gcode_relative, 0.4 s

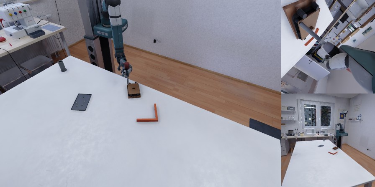R 481 -454 156, 16 -99 -2, 99 15 8, 0, tips 35 64 103, 20 39 66, 5 39 65. Base. Camera 942 -1101 780, -31 63 -71, 89 46 2

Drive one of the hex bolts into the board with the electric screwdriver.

G4 P0
